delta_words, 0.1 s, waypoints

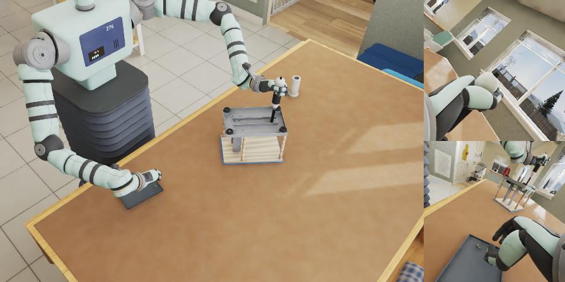R -213 1096 852, -9 92 39, 88 -11 46, 3, tips 14 28 91, 15 51 92, 6 37 62. L 249 808 995, 17 -12 -98, -98 4 -18, 0, tips 31 -54 86, 16 -29 62, 4 -28 60. Base. Camera 1892, 1 72 69, 100 -1 0

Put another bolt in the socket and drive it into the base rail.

R up 1 away 1 open 1t500500500i500500500m500500499 L right 1 up 1 away 3 tipaway 0t498491494i502491479m500488487 B500499500
